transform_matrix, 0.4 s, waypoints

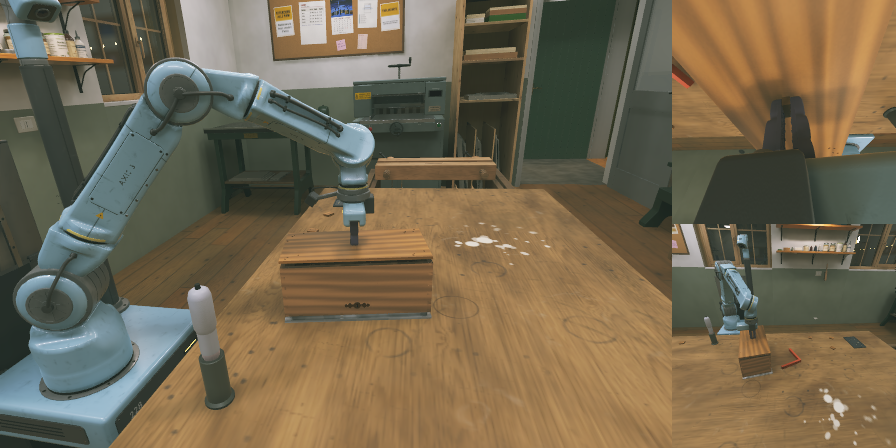R 541 271 159, -1 0 -100, 17 -98 0, 7. Base. Camera 664 -480 479, -20 91 -35, 98 19 -5
matrix: 0.985 0.175 -0.009 0.541 0.175 -0.985 0.002 0.271 -0.009 -0.003 -1.000 0.159; gripper: 0.007
base: 0.000 0.000 0.000

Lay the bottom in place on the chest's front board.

matrix: 0.985 0.174 -0.010 0.542 0.174 -0.985 0.001 0.269 -0.009 -0.002 -1.000 0.157; gripper: 0.000
